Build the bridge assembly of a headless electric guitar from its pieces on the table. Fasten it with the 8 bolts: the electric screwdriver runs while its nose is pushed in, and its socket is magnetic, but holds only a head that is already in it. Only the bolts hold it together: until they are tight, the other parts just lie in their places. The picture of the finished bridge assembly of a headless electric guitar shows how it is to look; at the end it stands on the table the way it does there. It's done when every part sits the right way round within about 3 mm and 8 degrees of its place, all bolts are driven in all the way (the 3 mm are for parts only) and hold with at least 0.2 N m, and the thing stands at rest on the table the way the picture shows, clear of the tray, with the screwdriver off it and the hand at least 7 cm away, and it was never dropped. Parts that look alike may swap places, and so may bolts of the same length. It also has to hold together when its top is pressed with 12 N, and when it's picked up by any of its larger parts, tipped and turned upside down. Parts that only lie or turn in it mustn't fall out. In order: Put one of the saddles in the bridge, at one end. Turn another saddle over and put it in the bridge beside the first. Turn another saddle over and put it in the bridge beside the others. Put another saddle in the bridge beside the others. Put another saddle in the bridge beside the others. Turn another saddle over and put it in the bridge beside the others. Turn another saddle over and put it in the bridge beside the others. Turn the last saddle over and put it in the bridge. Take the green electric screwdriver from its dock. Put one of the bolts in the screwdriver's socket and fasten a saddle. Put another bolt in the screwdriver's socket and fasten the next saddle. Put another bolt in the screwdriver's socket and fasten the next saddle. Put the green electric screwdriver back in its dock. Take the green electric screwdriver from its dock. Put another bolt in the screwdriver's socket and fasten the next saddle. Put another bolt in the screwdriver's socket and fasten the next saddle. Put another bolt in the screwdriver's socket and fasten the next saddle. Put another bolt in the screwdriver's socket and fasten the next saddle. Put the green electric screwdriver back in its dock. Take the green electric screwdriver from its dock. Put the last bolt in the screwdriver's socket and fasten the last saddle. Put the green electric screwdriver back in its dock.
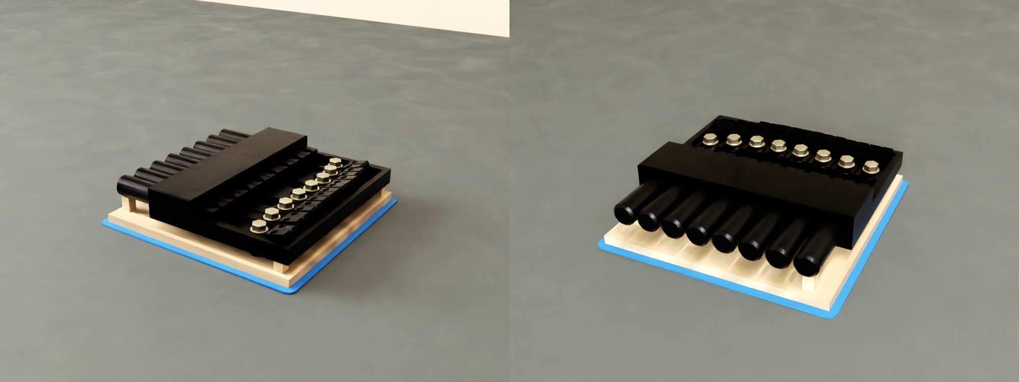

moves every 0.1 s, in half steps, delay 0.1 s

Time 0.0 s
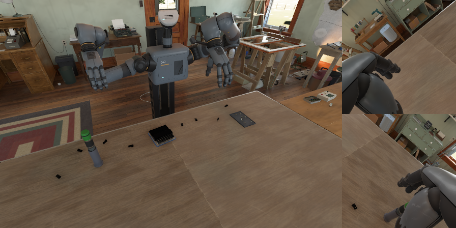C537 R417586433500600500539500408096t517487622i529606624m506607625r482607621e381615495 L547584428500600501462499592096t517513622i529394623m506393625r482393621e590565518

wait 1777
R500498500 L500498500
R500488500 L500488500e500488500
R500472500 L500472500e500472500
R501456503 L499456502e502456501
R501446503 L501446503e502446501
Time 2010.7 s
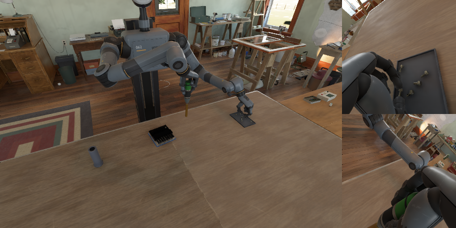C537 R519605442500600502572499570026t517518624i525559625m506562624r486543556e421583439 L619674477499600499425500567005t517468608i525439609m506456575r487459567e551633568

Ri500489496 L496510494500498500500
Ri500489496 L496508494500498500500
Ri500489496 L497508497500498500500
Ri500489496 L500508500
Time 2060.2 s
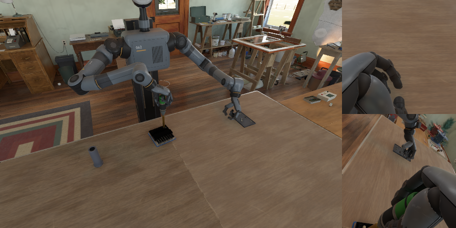C537 R488628447501600502599498514026t517518624i525559625m506562624r486543556e377601453 L588667463444582488442472576005t517469607i525439609m506456575r487460567e565621571

L555512514506512466500
L559512515504512467500
L561510516504512467500
L562510519505510465500
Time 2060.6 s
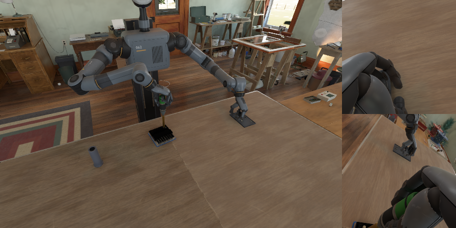C537 R488628447501600502599498514026t517518624i525559625m506562624r486543556e377601453 L601670466466594496442483580005t517469607i525439609m506456575r487460567e567617570

L561510516503510464500
L556512516501510468500
L547508512501508474500
L531504509500506480500
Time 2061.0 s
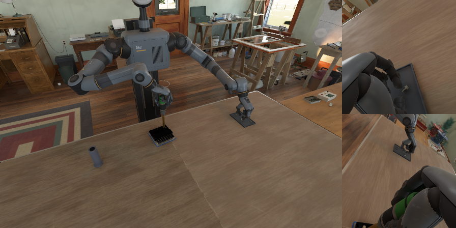C537 R488628447501600502599498514026t517518624i525559625m506562624r486543556e377601453 L615673470491600500446495584005t517469607i525439609m506456575r487460567e569616571

L515502505
hold
hold
hold
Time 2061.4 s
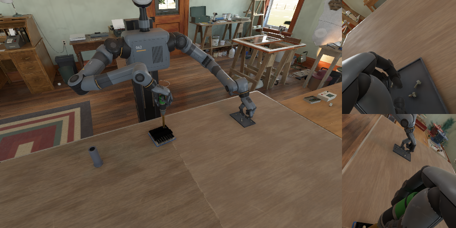C537 R488628447501600502599498514026t517518624i525559625m506562624r486543556e377601453 L619674471499600500448500585005t517469607i525439609m506456575r487460567e569616572

hold
Rt501529492
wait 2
Ri500490497
hold
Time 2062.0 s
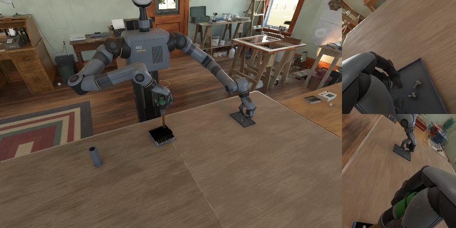C537 R488628447501600502599498514026t516518624i525559625m506562624r486543556e377601453 L619674471499600500448500585005t517469607i525439609m506456575r487460567e569616572

Rt502529492
hold
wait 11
Rt503529492
hold
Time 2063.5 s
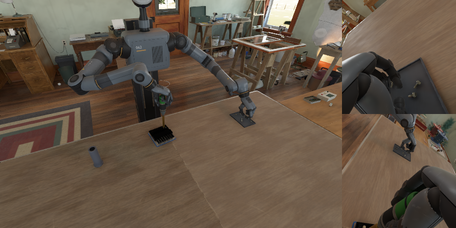C537 R488628447501600502599498514026t516518624i525559625m506562624r486543556e377601453 L619674471499600500448500585005t517469607i525439609m506456575r487460567e569616572

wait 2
Ri500489496
Ri500489496
Ri500489496
Ri500490496
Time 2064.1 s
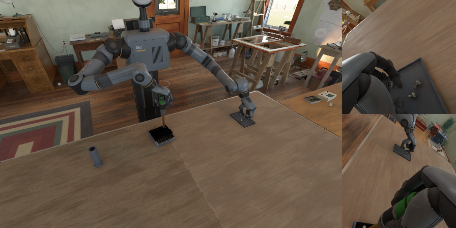C537 R488628447501600502599498514026t517518624i525559625m506562624r486543556e377601453 L619674471499600500448500585005t517469607i525439609m506456575r487460567e569616572

Ri500490496
hold
Rt502529492
hold
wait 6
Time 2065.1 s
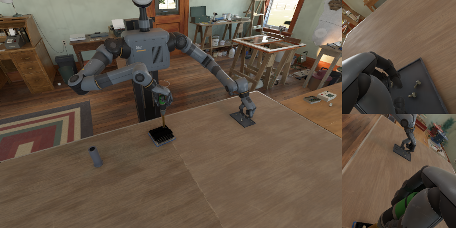C537 R488628447501600502599498514026t517518624i525559625m506562624r486543556e377601453 L619674471499600500448500585005t517469607i525439609m506456575r487460567e569616572

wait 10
Rt501529492
hold
hold
Ri500490497
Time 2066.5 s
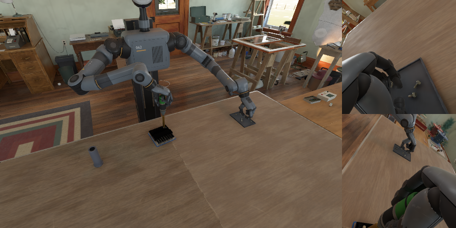C537 R488628447501600502599498514026t517518624i525559625m506562624r486543556e377601453 L619674471499600500448500585005t517469607i525439609m506456575r487460567e569616572

Ri500490497
Ri500490497
Rt502529492
hold
hold
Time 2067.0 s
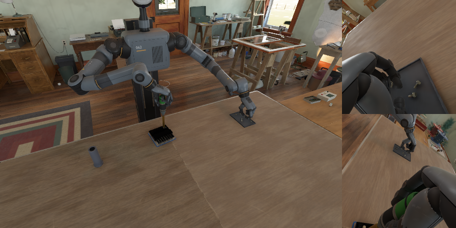C537 R488628447501600502599498514026t516518624i525559625m506562624r486543556e377601453 L619674471499600500448500585005t517469607i525439609m506456575r487460567e569616572

hold
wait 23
Rt503529492
hold
hold
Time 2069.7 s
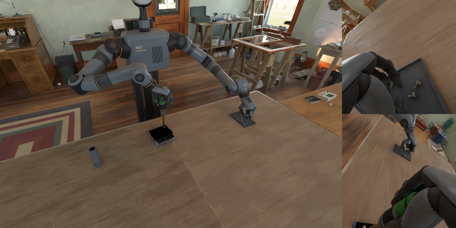C537 R488628447501600502599498514026t517518624i525559625m506562624r486543556e377601453 L619674471499600500448500585005t517469607i525439609m506456575r487460567e569616572

Ri500489496
Rt502529492i500489496
Ri500489496
hold
hold
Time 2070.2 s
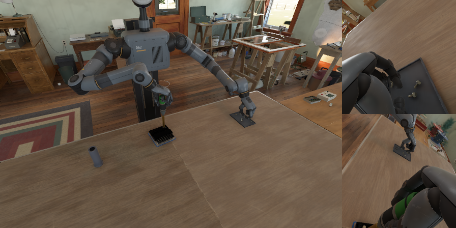C537 R488628447501600502599498514026t517518624i525559625m506562624r486543556e377601453 L619674471499600500448500585005t517469607i525439609m506456575r487460567e569616572

hold
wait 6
Rt501529492
hold
hold
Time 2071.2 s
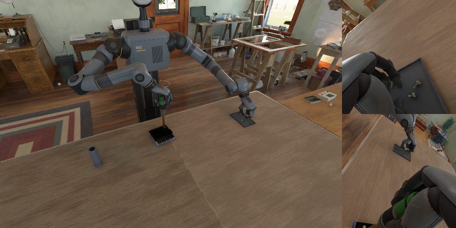C537 R488628447501600502599498514026t517518624i525559625m506562624r486543556e377601453 L619674471499600500448500585005t517469607i525439609m506456575r487460567e569616572

hold
hold
hold
hold
hold
hold
hold
Rt502529492
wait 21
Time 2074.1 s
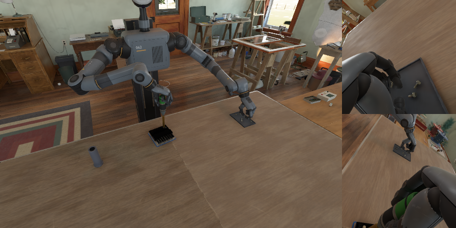C537 R488628447501600502599498514026t516518624i525559625m506562624r486543556e377601453 L619674471499600500448500585005t517469607i525439609m506456575r487460567e569616572

hold
hold
hold
Rt503529492
hold
hold
hold
hold
hold
hold
Rt502529492
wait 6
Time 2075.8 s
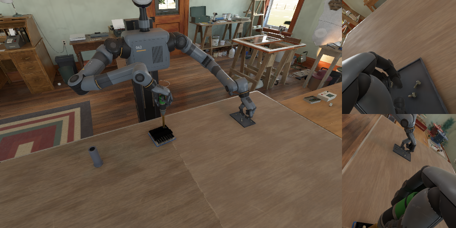C537 R488628447501600502599498514026t517518624i525559625m506562624r486543556e377601453 L619674471499600500448500585005t517469607i525439609m506456575r487460567e569616572

hold
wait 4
Rt501529492
hold
hold
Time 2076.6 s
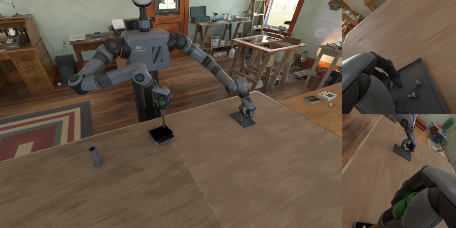C537 R488628447501600502599498514026t517518624i525559625m506562624r486543556e377601453 L619674471499600500448500585005t517469607i525439609m506456575r487460567e569616572

hold
hold
hold
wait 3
Rt502529492
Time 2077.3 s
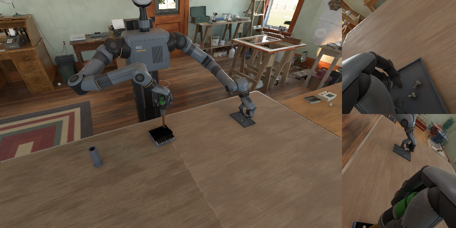C537 R488628447501600502599498514026t516518624i525559625m506562624r486543556e377601453 L619674471499600500448500585005t517469607i525439609m506456575r487460567e569616572

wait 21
Rt503529492
hold
hold
hold
